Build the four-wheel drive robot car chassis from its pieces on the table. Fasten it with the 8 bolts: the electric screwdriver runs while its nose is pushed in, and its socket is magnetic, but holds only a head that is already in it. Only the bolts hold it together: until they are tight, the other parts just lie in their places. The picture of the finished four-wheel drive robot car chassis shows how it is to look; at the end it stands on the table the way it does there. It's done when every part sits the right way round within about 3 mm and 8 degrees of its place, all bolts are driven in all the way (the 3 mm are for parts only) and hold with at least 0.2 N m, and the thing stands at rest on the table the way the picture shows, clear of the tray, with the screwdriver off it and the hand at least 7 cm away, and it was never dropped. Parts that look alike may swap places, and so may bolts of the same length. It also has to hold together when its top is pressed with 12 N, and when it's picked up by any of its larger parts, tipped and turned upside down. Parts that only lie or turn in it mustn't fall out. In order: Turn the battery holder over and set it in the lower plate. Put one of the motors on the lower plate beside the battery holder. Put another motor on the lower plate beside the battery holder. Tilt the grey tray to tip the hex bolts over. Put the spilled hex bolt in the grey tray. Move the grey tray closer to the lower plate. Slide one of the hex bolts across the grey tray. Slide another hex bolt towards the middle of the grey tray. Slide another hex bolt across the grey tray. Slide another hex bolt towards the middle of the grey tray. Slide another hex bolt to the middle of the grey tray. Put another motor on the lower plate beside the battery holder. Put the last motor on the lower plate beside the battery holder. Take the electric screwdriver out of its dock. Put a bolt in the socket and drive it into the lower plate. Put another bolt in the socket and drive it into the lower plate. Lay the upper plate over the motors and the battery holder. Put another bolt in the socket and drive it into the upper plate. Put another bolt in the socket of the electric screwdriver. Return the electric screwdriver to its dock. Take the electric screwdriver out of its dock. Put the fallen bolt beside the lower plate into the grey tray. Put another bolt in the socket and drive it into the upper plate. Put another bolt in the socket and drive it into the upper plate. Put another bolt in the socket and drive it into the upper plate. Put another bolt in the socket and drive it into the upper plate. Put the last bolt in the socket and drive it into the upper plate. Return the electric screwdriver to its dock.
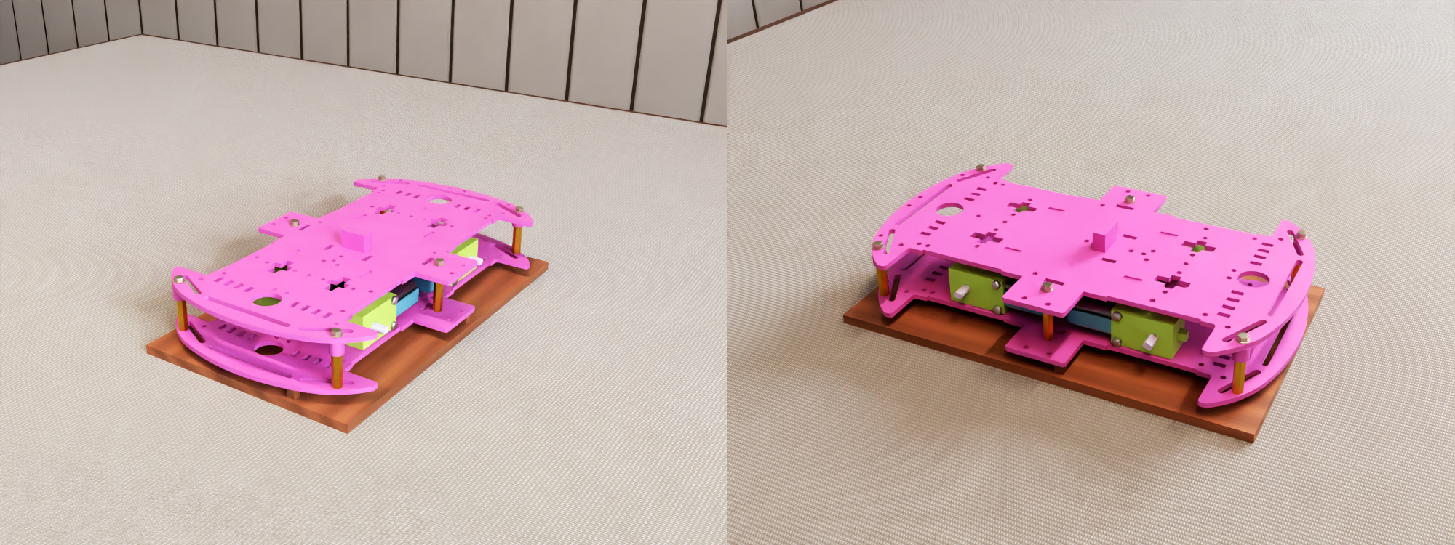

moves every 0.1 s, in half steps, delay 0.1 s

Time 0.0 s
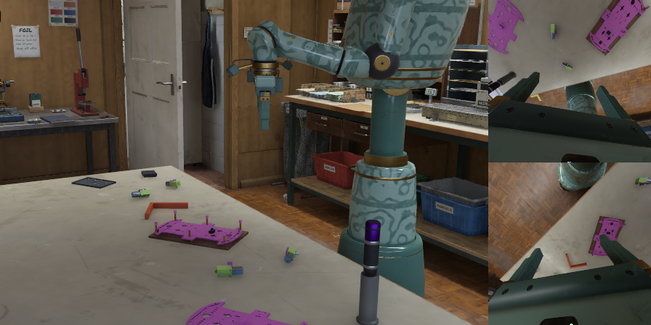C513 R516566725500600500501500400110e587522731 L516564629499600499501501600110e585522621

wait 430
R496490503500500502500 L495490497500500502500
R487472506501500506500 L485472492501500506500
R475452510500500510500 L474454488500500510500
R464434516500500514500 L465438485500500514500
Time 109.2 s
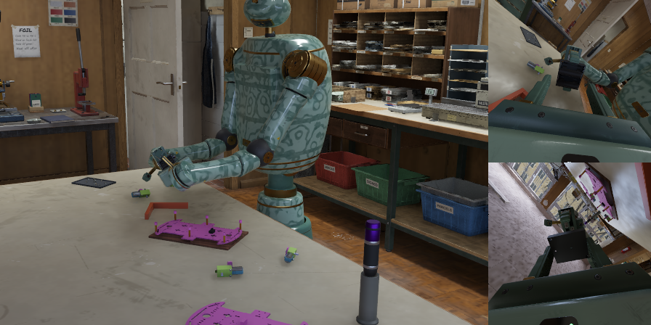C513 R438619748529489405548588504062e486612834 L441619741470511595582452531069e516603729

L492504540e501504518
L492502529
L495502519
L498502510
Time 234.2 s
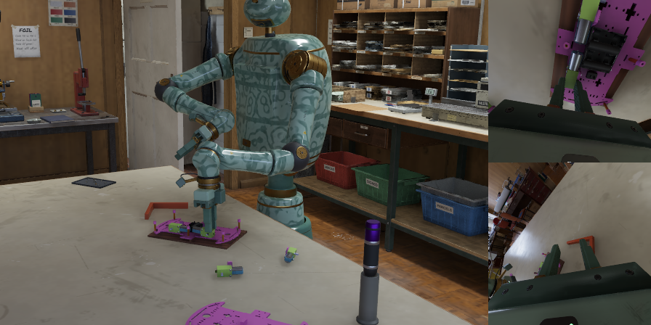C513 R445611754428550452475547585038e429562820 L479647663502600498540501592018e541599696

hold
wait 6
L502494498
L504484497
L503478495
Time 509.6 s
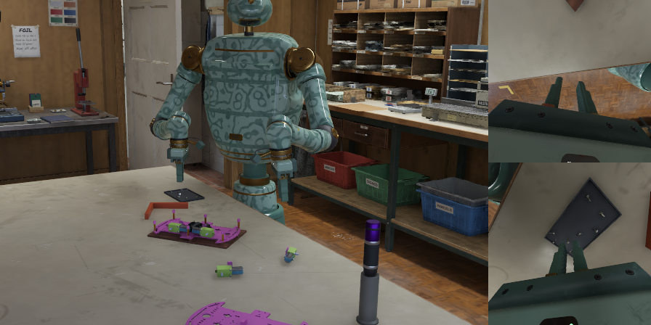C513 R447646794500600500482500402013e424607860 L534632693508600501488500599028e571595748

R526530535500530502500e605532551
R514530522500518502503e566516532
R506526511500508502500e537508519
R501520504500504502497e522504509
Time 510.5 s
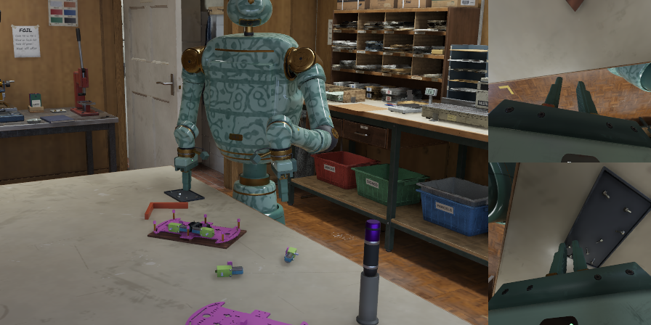C513 R450654798499600501469500405013e442612868 L534632693508600501488500599028e571595748

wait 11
R500500502500500500497
hold
R500498500500500500497
hold
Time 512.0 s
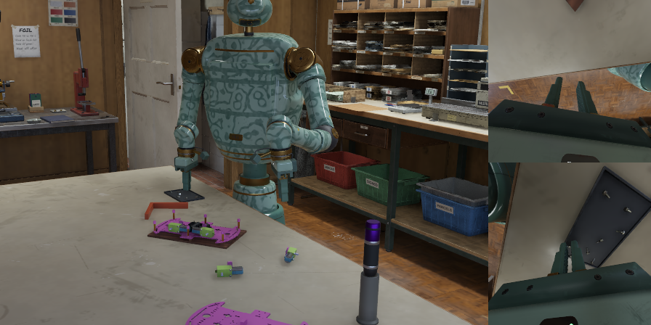C513 R450654798499600501469501405003e442612869 L534632693508600501488500599028e571595748

R500500498
R497500490e511502492
R493500483500496500500e518504485
R495500481500486500500e511504482
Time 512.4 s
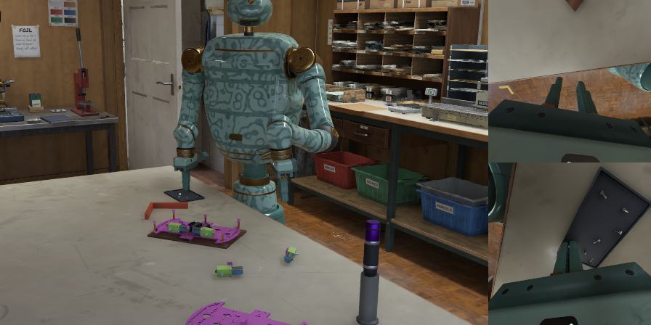C513 R449654795499600501472501404003e444613867 L534632693508600501488500599028e571595748

R495500481500474500500
R496500484500466500500
R498498488500462500500
R500498490500460498500
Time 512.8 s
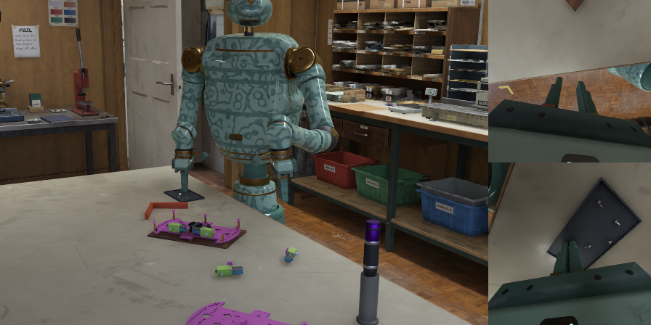C513 R448654792499600501498501400003e440613863 L534632693508600501488500599028e571595748

R500500490500460498500
R502500490500462500500
R502500488500462500500
R504500485500464500500e467490481
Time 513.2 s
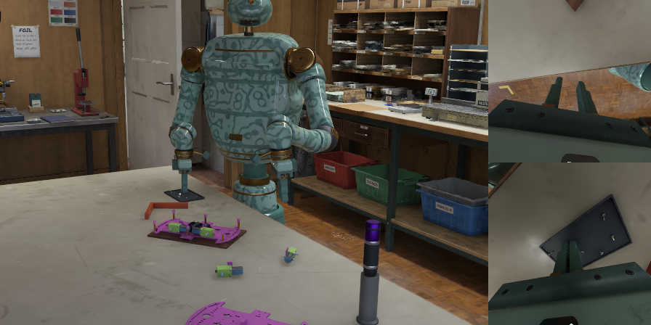C513 R448654790499600501528501404003e436611860 L534632693508600501488500599028e571595748

R505500483500472500500
R507500481500484500500
R507500483
R505500491
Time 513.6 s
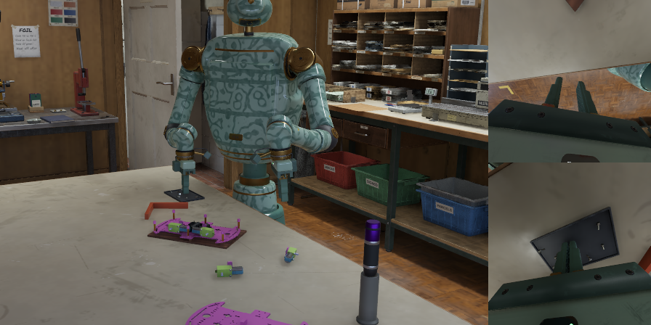C513 R449654786499600501538501407003e433610855 L534632693508600501488500599028e571595748

hold
hold
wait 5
R500500500500500500510
hold
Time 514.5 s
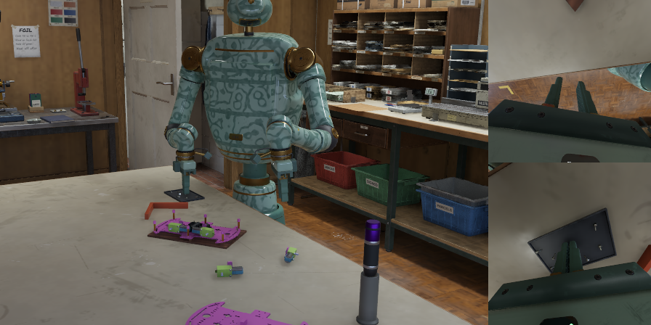C513 R449654786499600501538501407013e433610855 L534632693508600501488500599028e571595748

R500492500
R500476498
R493464495
R482462491
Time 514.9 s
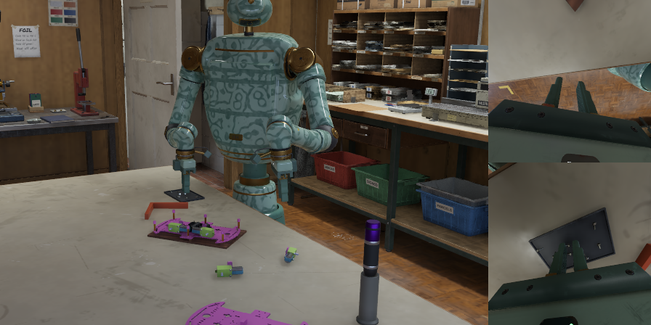C513 R449649785499600500538501407013e433610853 L534632693508600501488500599028e571595748

R474462486500500500497
R465460481e470488476
R467464483e454480475
R474472488
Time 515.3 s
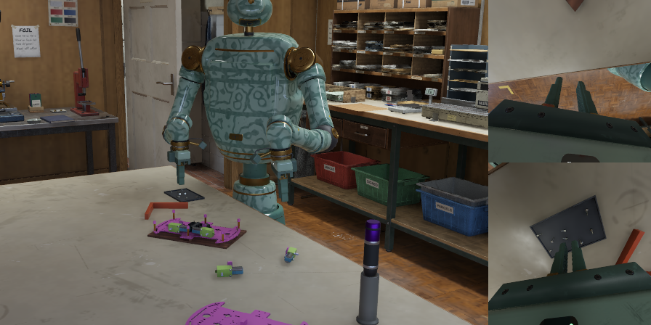C513 R442641782499600500537501407010e427608849 L534632693508600501488500599028e571595748

R483482493e472486488
hold
hold
hold
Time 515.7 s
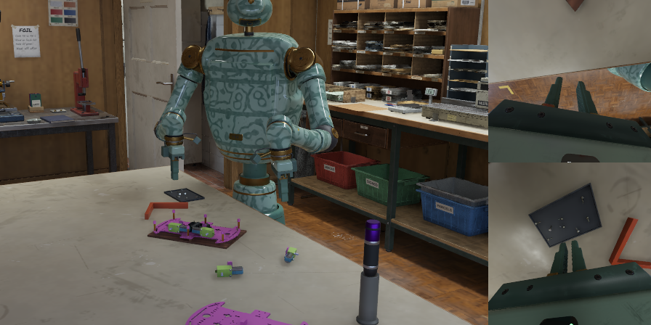C513 R440639781499600500537501407010e424606847 L534632693508600501488500599028e571595748

hold
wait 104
B501504496
B501512489
B502521481
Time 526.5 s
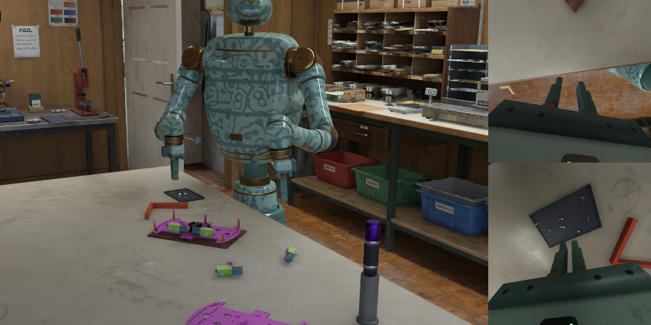C513 R440639780499600500536501407010e426606847 L533632691508600500489501599028e571595745

B504528474
B505536468
B506542462
B507547456
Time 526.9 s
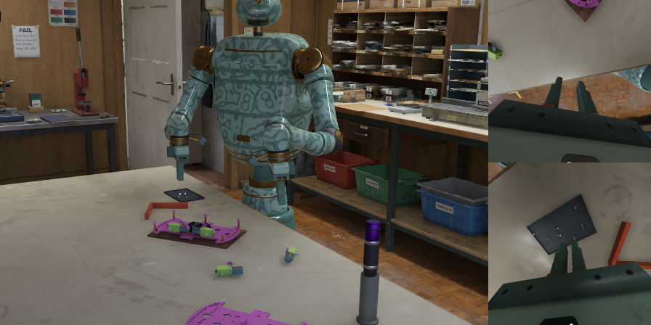C513 R447639778499600500527501404010e439606846 L531632680508600500499500600028e574595730

B508551453
B509555450
B509557448
B509557448
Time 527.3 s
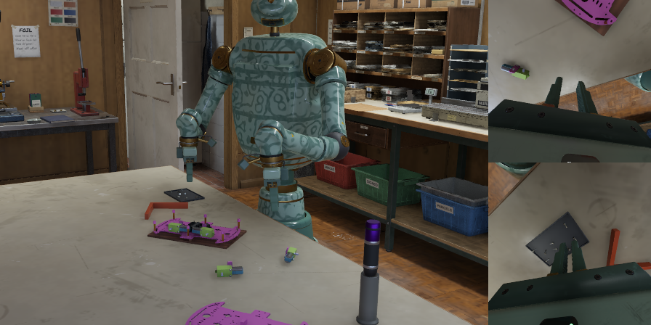C513 R457639773499600501512501401010e459606841 L524632663508600499514500599028e574595706

B509556449
B509554451
B508550455
B507546457
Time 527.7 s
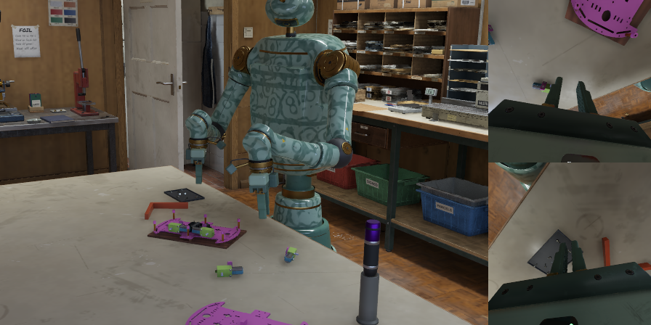C513 R466639765499600501495501400010e477606833 L514632646507600497531500595028e571595683

B506540463
B505534469
B503526476
B502519484
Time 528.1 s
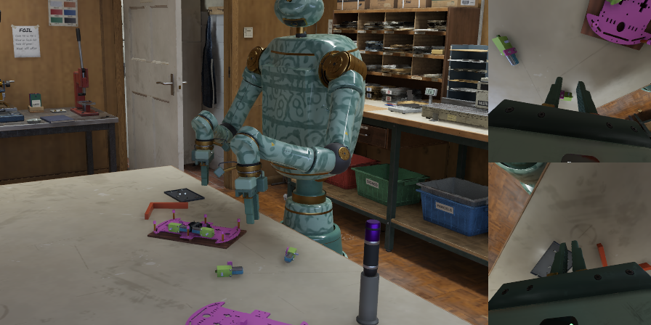C513 R470639761499600501487501401010e489606827 L508632638507600497538500592028e567595668

B501510492
hold
hold
hold
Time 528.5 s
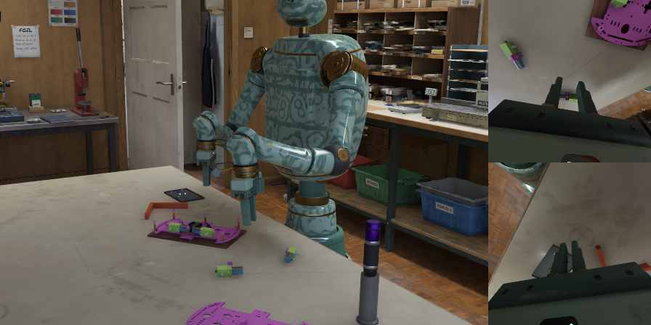C513 R470639761499600501485501401010e490606826 L507632637507600497540500592028e567595666

hold
hold
hold
hold
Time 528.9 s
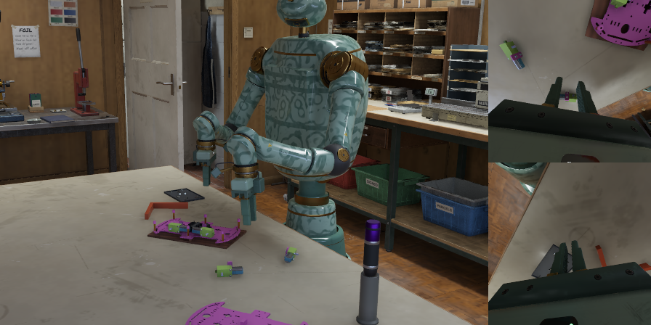C513 R471639760499600501485501401010e490606826 L507632637507600497540500592028e567595666

hold
hold
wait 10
L510500498500512502500e517498493
L524504496501532504500e544496483
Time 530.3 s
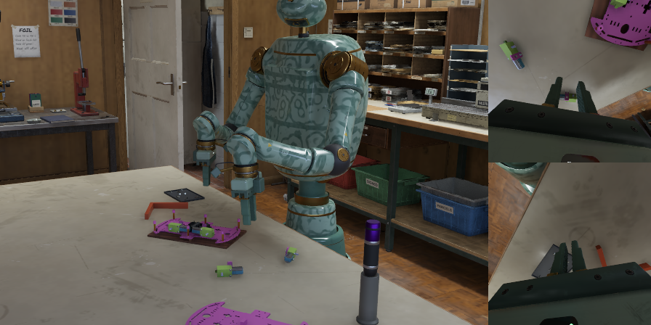C513 R470639760499600501485501401010e490606826 L507632637507600497541500591028e568594665

L538510494499546506500
L543512491499554508500
L543510491502558510504
L543510493501558508500
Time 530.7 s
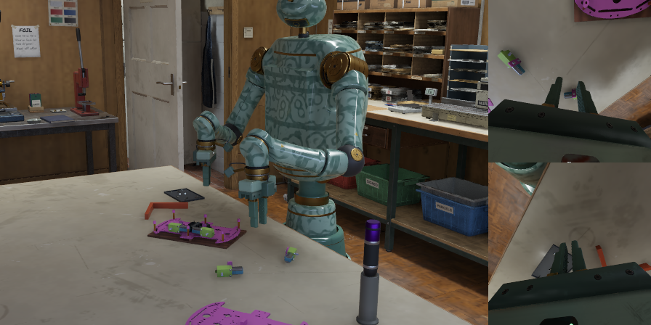C513 R471639760499600501485501401010e490606826 L517634635498600495575504566032e582595664

L546510495499560508500e560502509
L546510497501560508500
L544510497501558508500
L544510497500558510500e552500512
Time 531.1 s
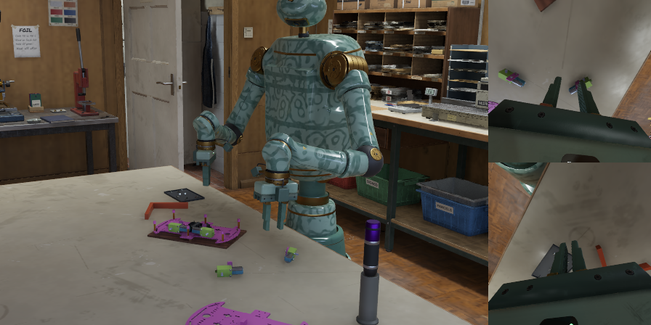C513 R471639760499600501485501401010e490606826 L525637633491600498594509532032e595595665

L544508495500558510503
L544508497499560508500
L540508498499554506496e536496513
L534508497501544506500
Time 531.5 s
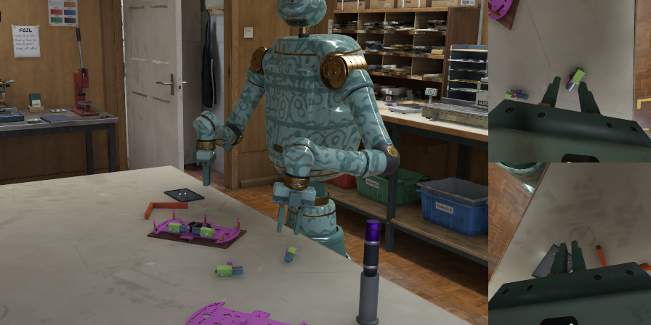C513 R471639760499600501485501401010e490606826 L534639632484599503598516488035e606594668

L522506499501530504500
L510502500
hold
hold
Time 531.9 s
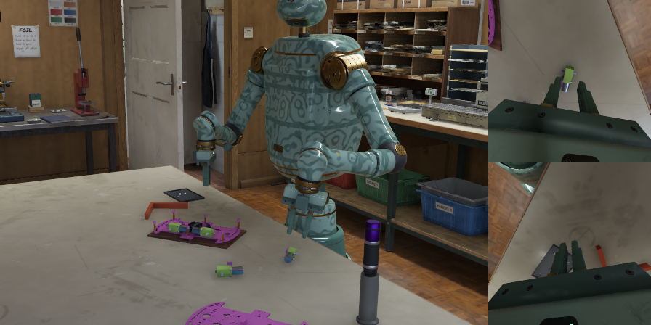C513 R471639760499600501485501401010e490606826 L538640632482598506594519471031e608594669

hold
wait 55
L498508502
L493530505498498498500
L489544506496498499500
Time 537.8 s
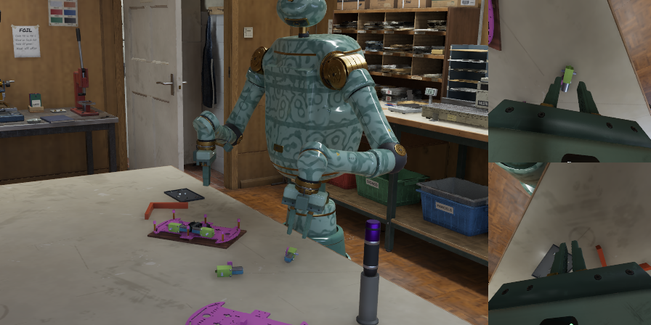C513 R471639760499600501485501401010e490606826 L537643633483598505594518472031e607595670

L489544506e483524523
L492536503
L496528501
L498516500
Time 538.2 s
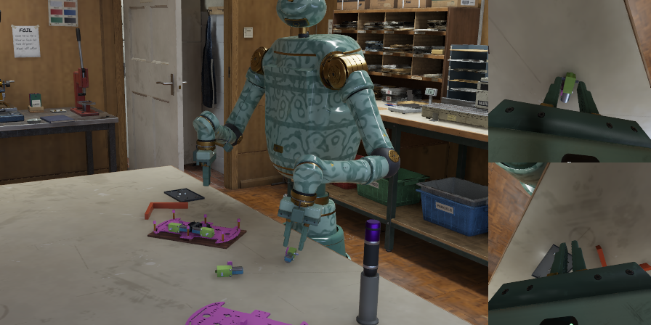C513 R471639760499600501485501401010e490606826 L535651633483598504594517471031e604599674

L500506502
hold
L500500500
L500500500500500500469
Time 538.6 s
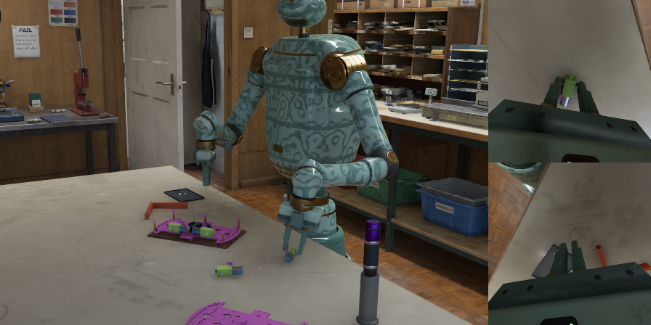C513 R471639760499600501485501401010e490606826 L535652633483598504594517472031e604599674

hold
hold
hold
L500490500
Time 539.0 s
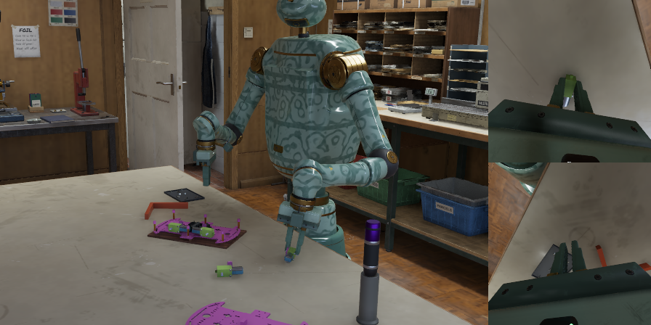C513 R471639760499600501485501401010e490606826 L535652633483598504594517472018e604599674

L502476500
L502458498
L500444500e508484485
L500442500
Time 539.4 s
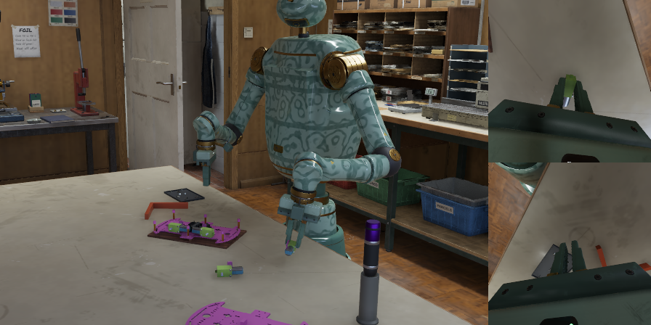C513 R471639760499600501485501401010e490606826 L535644633483598503594517471018e605597672

L500450500
L500466500
L500484500
hold
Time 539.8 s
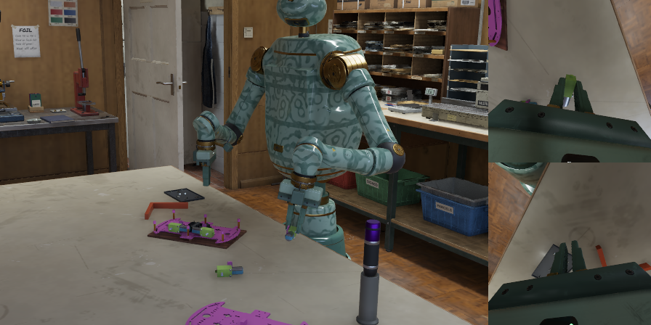C513 R471639760499600501485501401010e490606826 L535636633483598504594517471018e607593668

hold
hold
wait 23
L493500507500496500500
L477498520500486500500
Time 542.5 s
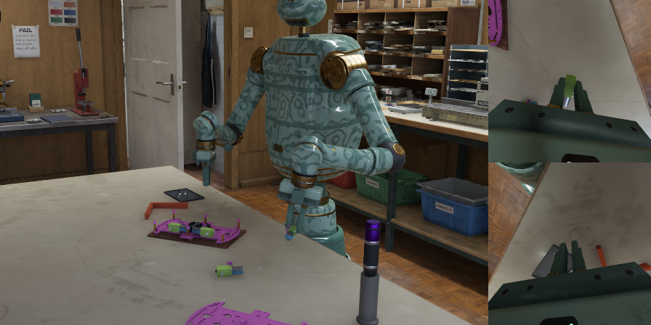C513 R471639760499600501485501401010e490606826 L534637634483598503595517474018e606593668

L456498533500476498500e470514503
L440498546502468498500
L431496553503464495500e442520503
L428498556503462495500
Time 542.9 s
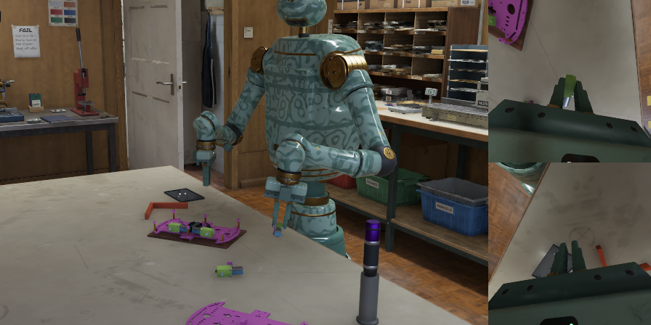C513 R471639760499600501485501401010e490606826 L521636644485599501599515499018e597597668

L424500556504460497500
L424500556504460497500e424520518
L426500556502460498500
L426498558502460498500
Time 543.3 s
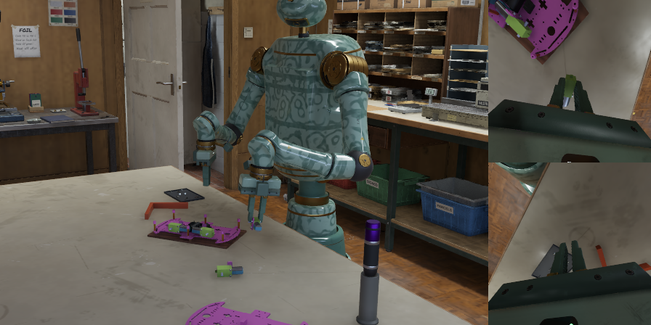C513 R471639760499600501485501401010e490606826 L504637657488599499595512530018e580601672

L428498558503460495500e420510531
L426498558503460495500
L424498558502460498500
L426500556502460498500
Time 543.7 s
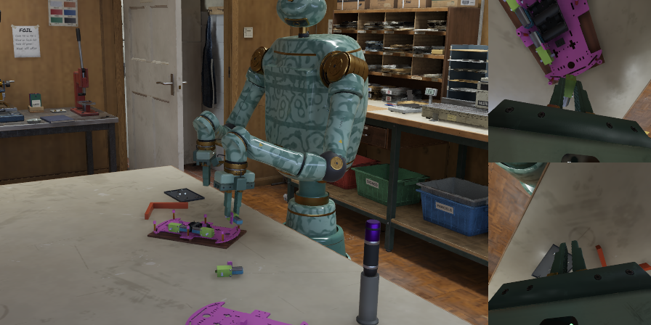C513 R470639760499600501485501401010e490606826 L490637668492600498584508554018e562602679

L428498556502460498500e422494548
L428496558502460498500
L426496558502460498500
L424494558504460497500
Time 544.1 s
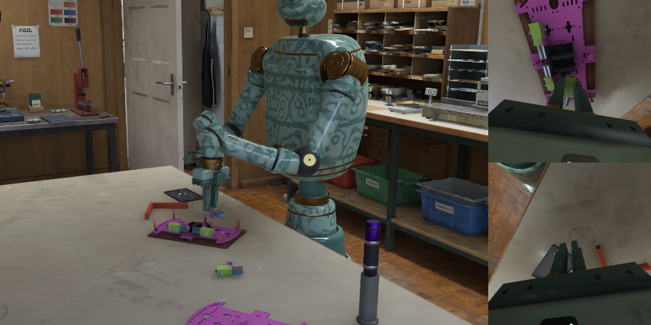C513 R470639761499600501485501401010e490606826 L471637683496600498560504580018e544599690

L428496558504462497500
L434504555502464498500
L449514540502472500500
L473524520502484502500
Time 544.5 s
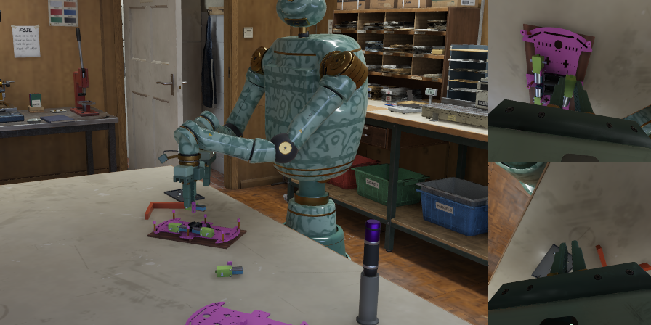C513 R470639761499600501485501401010e490606826 L459638693499600499541501591018e530591697

L493528505500494502500
hold
L502504500
hold
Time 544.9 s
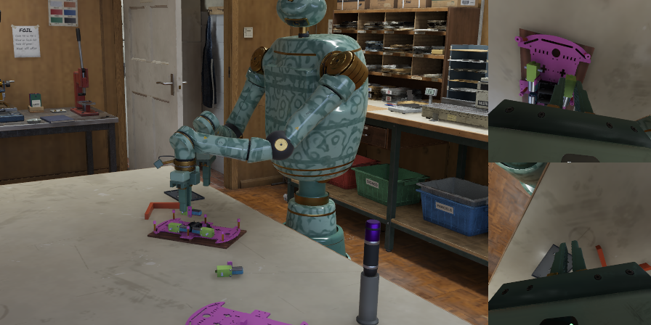C513 R471639760499600501485501401010e490606826 L458642694498600499538502592018e530591697

hold
hold
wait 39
L500506500508500499500
L500518500520498501500
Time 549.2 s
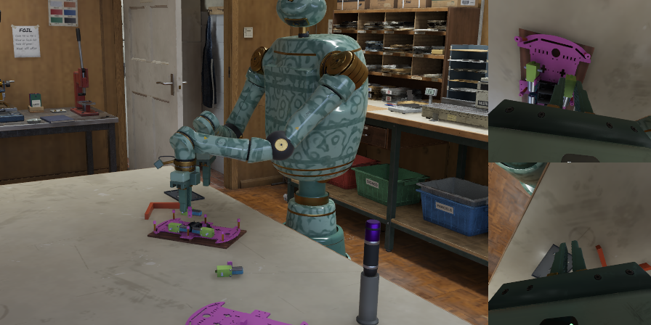C513 R471639761499600501485501401010e490606826 L458642694499600502539499592018e529590697

L500520500521498503500
L500516498514500502500
L500510500
L500506502502500500500
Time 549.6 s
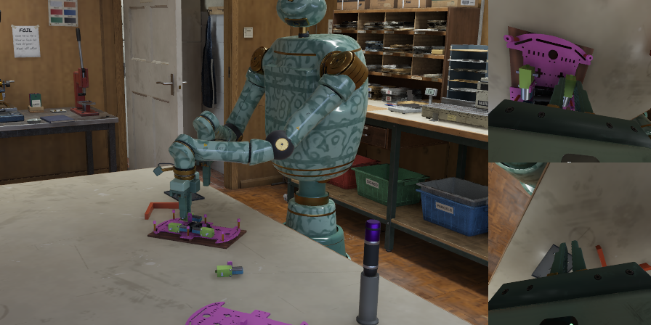C513 R470639760499600501485501401010e490606826 L458647694498599513538489592018e529590695

L500504502
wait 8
L500500500
hold
L500500500
hold
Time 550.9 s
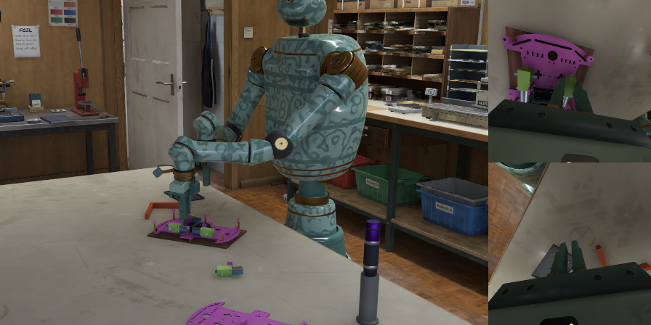C513 R471639760499600501485501401010e490606826 L458647694498599513538489592018e529589695

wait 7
L500502500
L500502498
hold
L500502498
L500502498
L499502496
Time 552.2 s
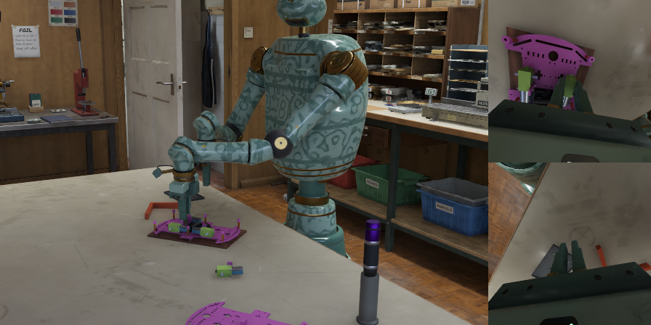C513 R471639761499600501485501401010e490606826 L458647693498599513538489592018e528589695

hold
L501502496
hold
L503502495
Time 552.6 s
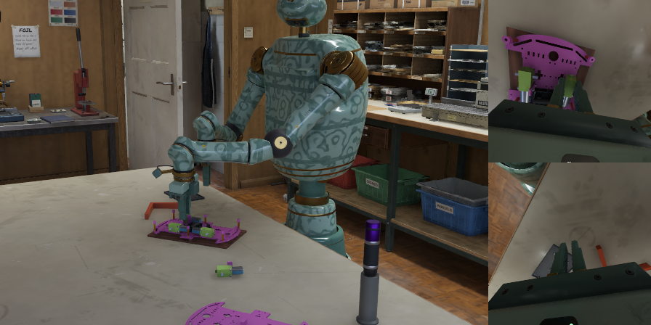C513 R471639761499600501485501401010e490606826 L458647693498599514538488592018e528589695

hold
L505502493
hold
L505504495494500501500
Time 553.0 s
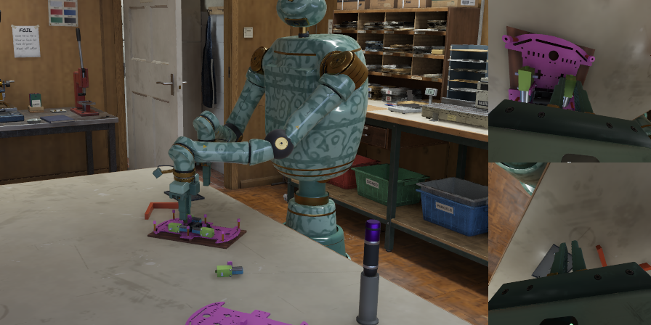C513 R471639761499600501485501401010e490606826 L458647693498599514538488592018e529590695

L504504497490500500500
L504504497488500498500
L502502498484500498500
L502502500484500498500
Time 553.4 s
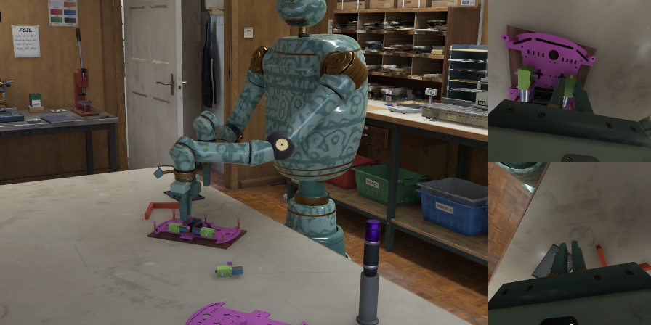C513 R470639761499600501485501401010e490606826 L458648693498600507538495592018e530591696

L502502500486500498500
L502502500490500500500
hold
L500500500
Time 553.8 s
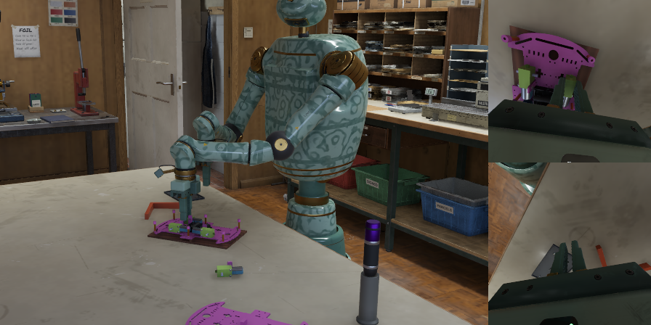C513 R470639761499600501485501401010e490606826 L458649693498600498538503593018e530591697

L498502500
L500502500
L500502500500500500500
L502502500
